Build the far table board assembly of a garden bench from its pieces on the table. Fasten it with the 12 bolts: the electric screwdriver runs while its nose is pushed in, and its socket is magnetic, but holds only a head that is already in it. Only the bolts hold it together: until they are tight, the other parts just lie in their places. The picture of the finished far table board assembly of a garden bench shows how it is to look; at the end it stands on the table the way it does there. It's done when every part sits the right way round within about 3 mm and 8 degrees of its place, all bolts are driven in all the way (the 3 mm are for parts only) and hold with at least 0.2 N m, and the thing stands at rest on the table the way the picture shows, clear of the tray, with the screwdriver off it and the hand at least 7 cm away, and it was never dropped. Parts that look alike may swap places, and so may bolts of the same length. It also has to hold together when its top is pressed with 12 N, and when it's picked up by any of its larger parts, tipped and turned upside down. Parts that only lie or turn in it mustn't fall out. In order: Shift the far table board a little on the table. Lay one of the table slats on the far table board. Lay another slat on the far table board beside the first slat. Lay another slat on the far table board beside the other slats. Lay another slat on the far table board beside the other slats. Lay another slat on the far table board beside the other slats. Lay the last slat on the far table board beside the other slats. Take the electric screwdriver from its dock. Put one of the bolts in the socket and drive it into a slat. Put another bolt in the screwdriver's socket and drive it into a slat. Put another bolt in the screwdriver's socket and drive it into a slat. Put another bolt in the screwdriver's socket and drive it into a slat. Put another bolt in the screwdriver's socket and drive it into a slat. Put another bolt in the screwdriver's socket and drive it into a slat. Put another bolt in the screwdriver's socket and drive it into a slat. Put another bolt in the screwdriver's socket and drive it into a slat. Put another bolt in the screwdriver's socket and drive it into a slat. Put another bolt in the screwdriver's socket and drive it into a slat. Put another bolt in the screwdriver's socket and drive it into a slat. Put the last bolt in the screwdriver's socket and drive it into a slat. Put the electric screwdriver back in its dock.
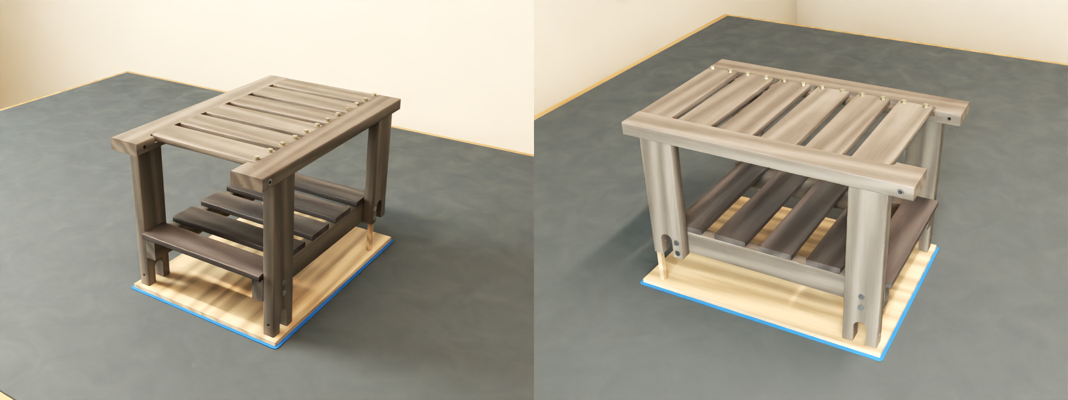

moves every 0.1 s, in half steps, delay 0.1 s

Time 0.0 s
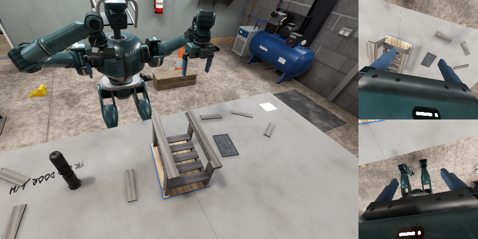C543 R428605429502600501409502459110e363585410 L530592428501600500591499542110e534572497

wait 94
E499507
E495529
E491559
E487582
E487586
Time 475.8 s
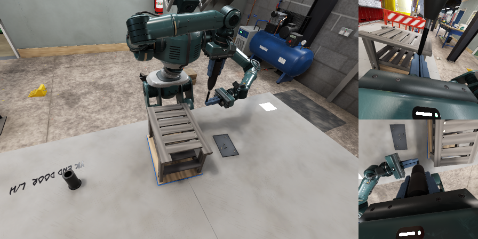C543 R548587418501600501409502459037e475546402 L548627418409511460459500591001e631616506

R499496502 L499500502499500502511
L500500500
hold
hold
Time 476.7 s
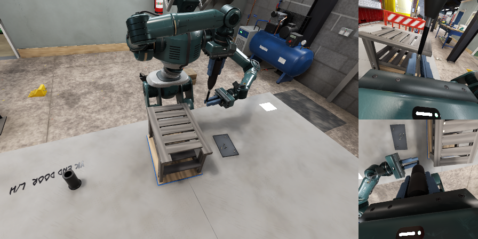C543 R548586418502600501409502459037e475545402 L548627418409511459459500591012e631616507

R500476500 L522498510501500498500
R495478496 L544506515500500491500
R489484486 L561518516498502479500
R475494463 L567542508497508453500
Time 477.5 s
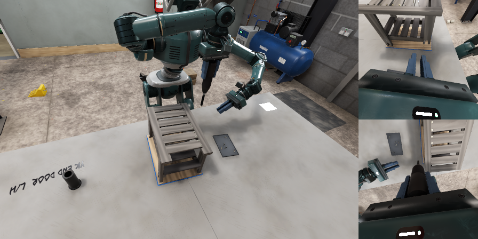C543 R538584404502600501409502459037e466547400 L570642419426559468478523595012e636604508

R445518432 L556582483505532419500e488474420
R456518447 L557582481510538419500
R473516468 L557580481515540423500
R489512486 L556578483517536433500
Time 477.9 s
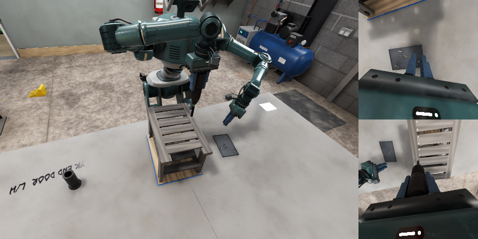C543 R527589390502600501409502459037e455552397 L583658415468594487517519597012e634598491

R497504497 L554576482518532445500
R500500500 L535566490513520466500
R500500500 L517554497
L504536500
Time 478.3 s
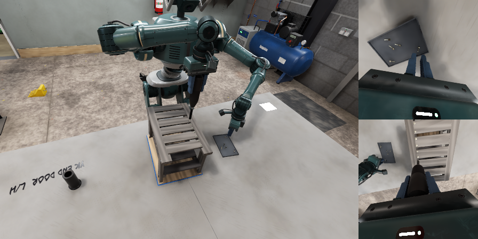C543 R526590389502600501409502459037e453553397 L592673411501600501539499592012e626599476

L498516499
hold
L498502499
hold
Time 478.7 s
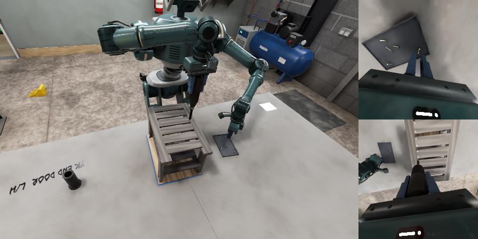C543 R526591389502600501409502459037e453553397 L593676411501600501539499592012e625601475

hold
hold
hold
hold
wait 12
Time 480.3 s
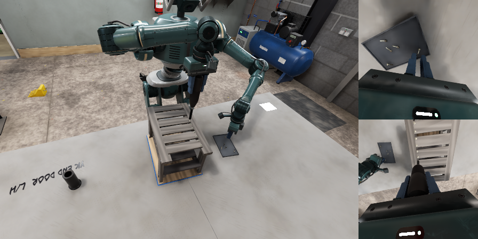C543 R526591389502600501409502459037e453553397 L593676411500600501539499592012e625601475

hold
hold
hold
hold
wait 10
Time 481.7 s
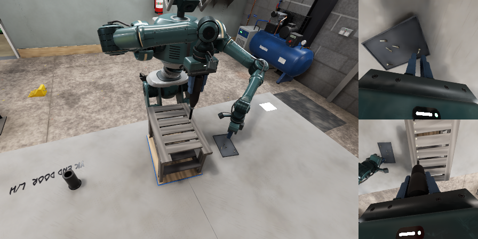C543 R526591389502600501409502459037e453553397 L593676411500600501539499592012e625601475

hold
hold
hold
hold
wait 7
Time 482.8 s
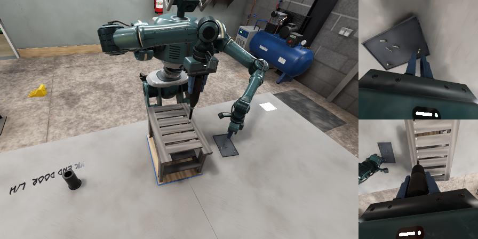C543 R526591389502600501409502459037e453553397 L593676411500600501539499592012e625601475

hold
hold
hold
hold
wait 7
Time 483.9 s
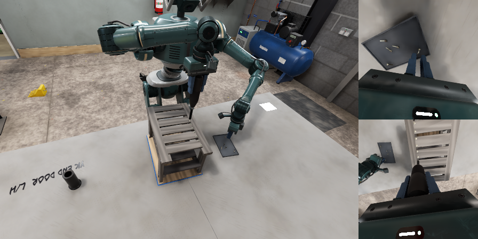C543 R526591389502600501409502459037e453553397 L593676411500600501539499592012e625601475

R499498502
R497500507
R496500509
R499502506
R501502503
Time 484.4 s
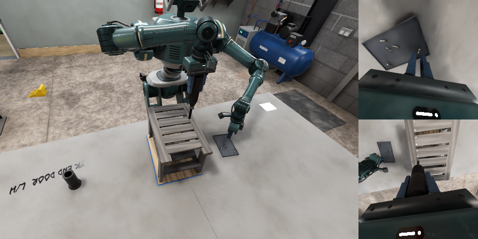C543 R526591390502600501409502459037e452553397 L593676411500600501539499592012e625601475

R500502500
R500502500
R500502500
R500502500
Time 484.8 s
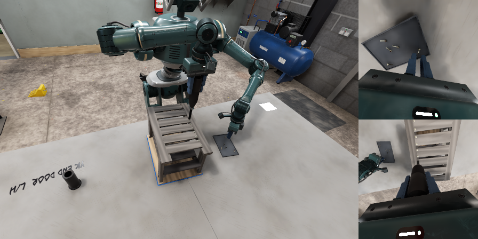C543 R526592391502600501409502459037e452554397 L593676411500600501539499592012e625601475

R498500499
R497498501
R498496504
R500496504
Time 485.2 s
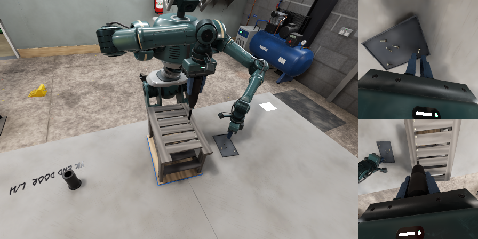C543 R526593391502600501409502459037e452554396 L593676411500600501539499592012e625601475

hold
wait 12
R499498502
hold
R499498502
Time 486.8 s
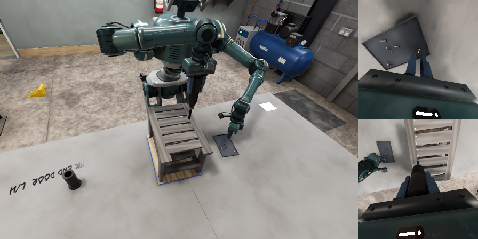C543 R526593391502600501409502459037e452554396 L593676411500600501539499592012e625601475

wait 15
R500500500
R500504500
R499508502
R499510502
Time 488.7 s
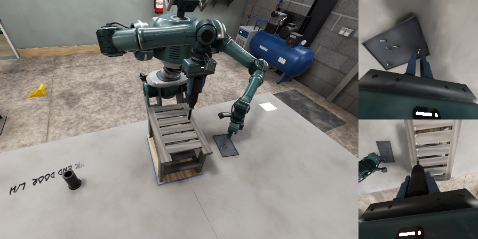C543 R526593391502600501409502459037e452554396 L593676411500600501539499592012e625601475

R500510500
R500510500
R500508500 L500500500
hold
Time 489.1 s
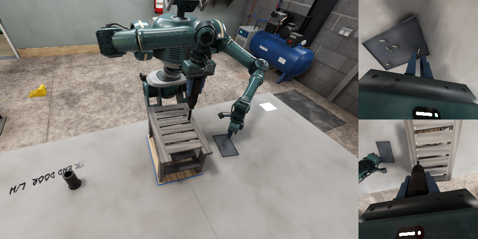C543 R526595391502600500409502459037e452555396 L593676411501600501539499592012e625601475

hold
hold
Re503526493
R500508500
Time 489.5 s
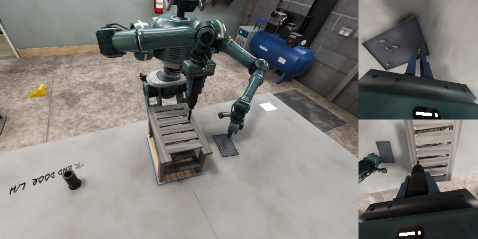C543 R526595391502600500409502459037e452555396 L593676411500600501539499592012e625601475

hold
hold
R500508500
R500510500
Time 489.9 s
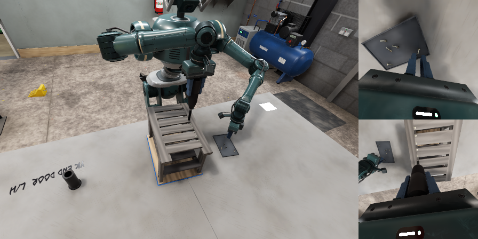C543 R526595391502600500409502459037e452558395 L593676411500600501539499592012e625602475

hold
hold
hold
hold
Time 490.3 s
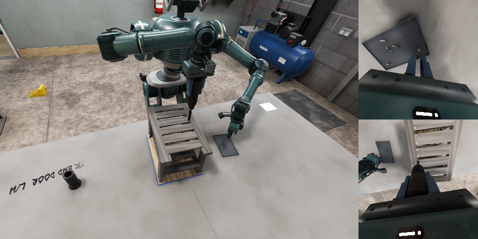C543 R526595391502600500409502459037e452558395 L593676411501600501539499592012e625602475

hold
R500510500
hold
hold
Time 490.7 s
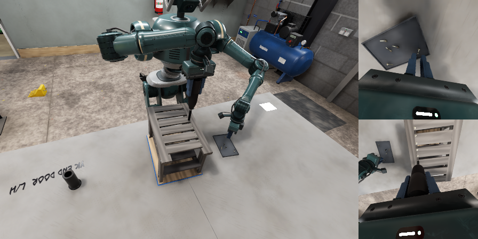C543 R526595391502600500409502459037e452558395 L593676411501600501539499592012e625602475

hold
hold
hold
hold
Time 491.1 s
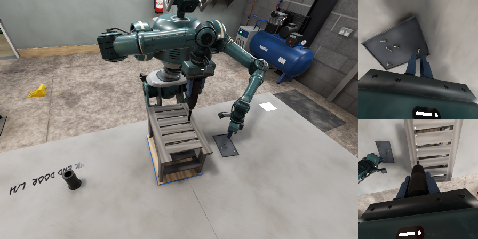C543 R526595391502600500409502459037e452558395 L593676411501600501539499592012e625602475

R500510500
hold
hold
hold
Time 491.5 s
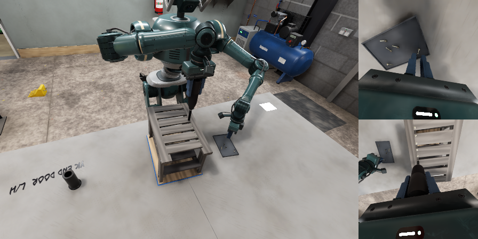C543 R526596391502600500409502459037e452558395 L593676411501600501539499592012e625602475

hold
hold
hold
hold
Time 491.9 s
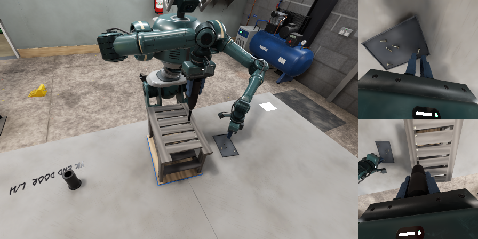C543 R526596391502600500409502459037e452558395 L593676411501600501539499592012e625602475

hold
hold
R500510500
hold
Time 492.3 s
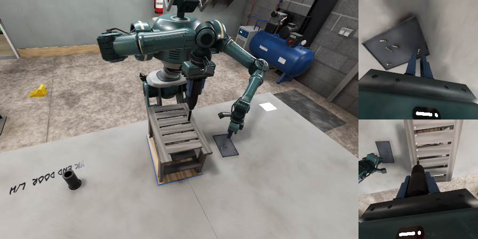C543 R526596391502600500409502459037e452558395 L593676411501600501539499592012e625602475

hold
hold
hold
hold
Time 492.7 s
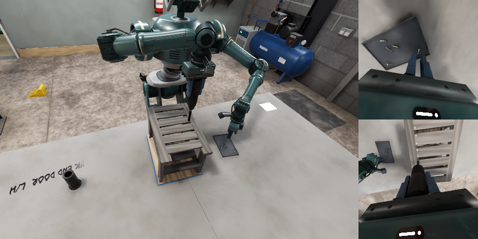C543 R526596391502600500409502459037e452558395 L593676411501600501539499592012e625602475

hold
hold
hold
R500510500
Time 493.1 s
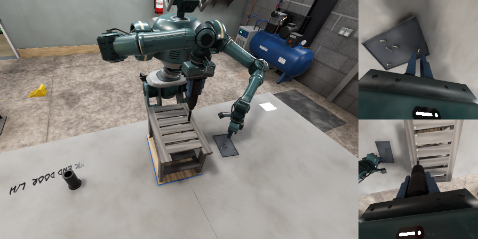C543 R526596391502600500409502459037e452558395 L593676411501600501539499592012e625602475

hold
L500502500500500496500
L498506499499500488500
L494508499499500482500
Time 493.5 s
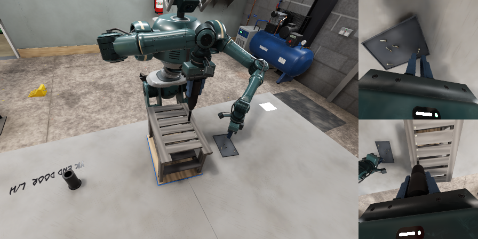C543 R526596391502600500409502459037e452559395 L593676411502600501539499592012e625602475

L494512499500500476500
L494512499498500479500
L497512501499498488500
L499510502
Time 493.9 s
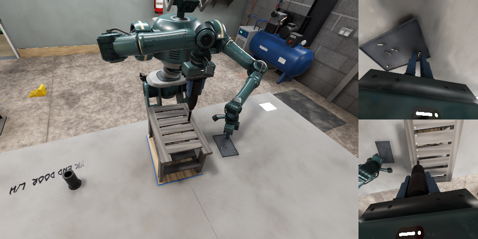C543 R526596391502600500409502459037e452559395 L591678411517599499538494592012e621602471

hold
hold
L500500500500500500495
R500510500
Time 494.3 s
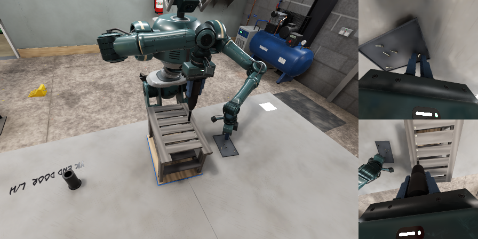C543 R526596391502600500409502459037e452559395 L591679411518598499537494593012e621603470

hold
L496500498
L492500499501500503500
L492502499501502512500
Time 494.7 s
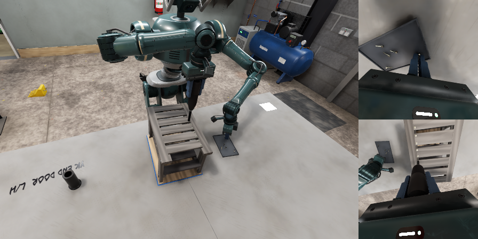C543 R526596391502600500409502459037e452559395 L591679411519598499537494593004e621603470

L496504500501502522500
R500508500 L500504500500500524500
L500504500501498518500
L500504500502500510500
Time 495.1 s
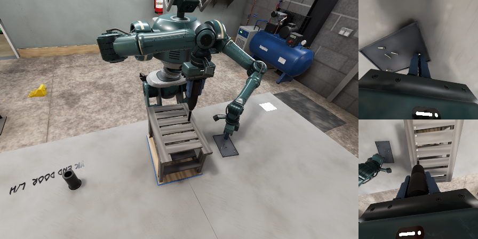C543 R526596391502600500409502459037e452559395 L590680411505600500539498592004e623603473

L500504500
L500504500500500500500
L500504500500500500495
L500504500500500500500
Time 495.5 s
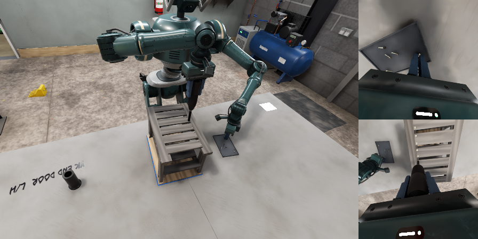C543 R526596391502600500409502459037e452559395 L590680411501600501538499592004e623604474

hold
hold
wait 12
R500504500 L500498500
R500496500 L500488500
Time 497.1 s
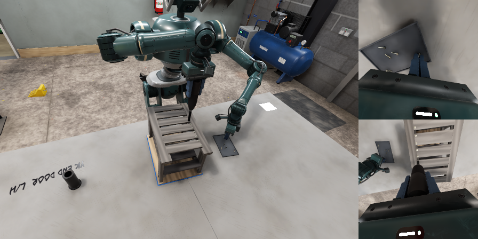C543 R526596391502600500409502459037e452559395 L590680411501600500538499592002e623604474

R500488500 L498468499
R500480500 L495448502499498502500
R503472503e505480504 L481430509493488521500
R509470510 L465416515484474545500
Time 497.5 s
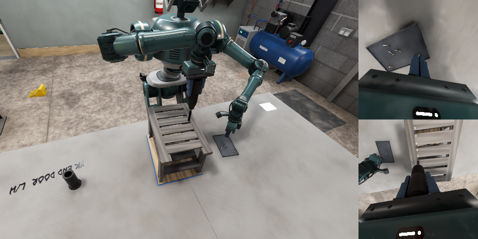C543 R526594391502600501409502459037e452558395 L589674411500600500538500593002e625601475

R523474526e519466511 L454412519480464564500
R539476544 L445410519482460575500e542500598
R553474559 L442408522487462582500
R557472567 L441406524492464586500
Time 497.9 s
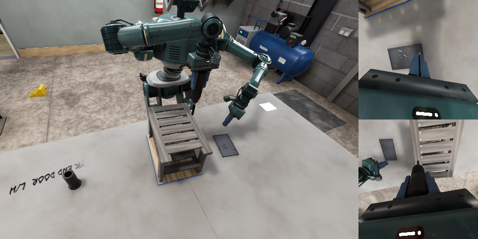C543 R531589397501600501409502459037e457551397 L580656416460590482509523597002e634599492

R561472569e562470519 L437406522498468589500
R560472566 L433408518500474588500
R548480554 L427416507503480587500
R534490542 L423432496504486583500
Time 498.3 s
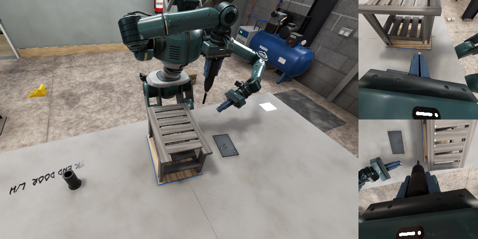C543 R544583411501600501409501459037e471545401 L566636421420549465471518594002e637603509

R519498522 L429458488503490561500
R507502508 L444486484502496529500
L464498486
L485502493501500503500
